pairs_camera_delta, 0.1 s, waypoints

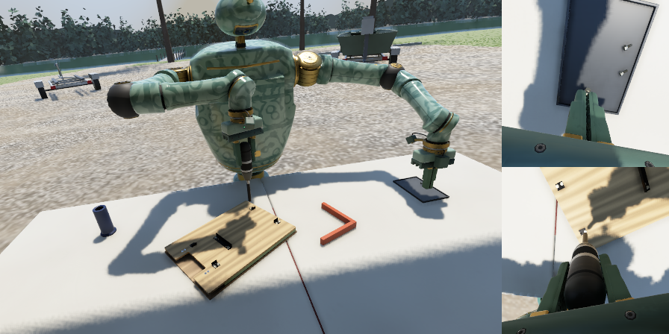R -16 -24 815, 8 90 43, -86 28 -42, 35. L 578 57 889, 9 91 41, 99 -14 10, 2. Base. Camera 534, -9 -90 -44

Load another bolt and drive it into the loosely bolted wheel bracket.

R: position x=+0 y=+0 z=+0 rotation rx=+0.2 ry=-0.4 rz=-0.3 grip=-35 | L: position x=-83 y=+4 z=+5 rotation rx=+10.5 ry=-16.0 rz=-4.1 grip=-2 | base forward=+0 left=+0 turn_left=+0.1
